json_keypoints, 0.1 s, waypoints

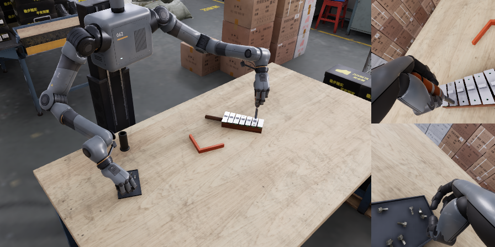R 493 -407 23, 10 4 -99, 99 8 11, 3, tips 17 33 108, 25 60 109, 6 44 75, -13 40 67. L 634 347 156, -1 2 -100, -70 71 3, 21, tips 17 -29 123, 25 -66 124, 6 -67 123, -14 -43 56. Base. Camera 1245 -891 991, -53 60 -59, 75 66 -1
{"right": {"points": [480.6, -412.0, 142.7, 481.8, -407.6, 22.2, 504.5, -405.7, 24.7], "thumb": [16.9, 32.6, 107.6], "index": [25.2, 60.2, 108.5], "middle": [5.6, 43.9, 74.6], "ring": [-13.1, 40.4, 66.7]}, "left": {"points": [635.5, 344.4, 275.6, 619.6, 362.0, 156.2, 648.3, 332.7, 155.1], "thumb": [16.9, -28.6, 123.2], "index": [25.2, -65.5, 124.0], "middle": [5.6, -66.7, 123.4], "ring": [-13.5, -42.7, 56.4]}, "base": [0.0, 0.0, 0.000]}

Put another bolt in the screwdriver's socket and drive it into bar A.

{"right": {"points": [481.6, -411.3, 143.1, 482.7, -406.7, 22.6, 505.4, -404.8, 25.1], "index": [25.4, 59.7, 108.5], "middle": [5.6, 44.0, 74.5], "ring": [-13.3, 40.5, 65.6]}, "left": {"points": [634.7, 344.6, 275.5, 623.9, 357.5, 155.9, 642.7, 338.7, 155.1], "thumb": [20.3, -58.6, 111.2], "index": [25.2, -53.6, 120.9], "middle": [4.6, -50.6, 116.5], "ring": [-13.3, -42.7, 57.1]}}
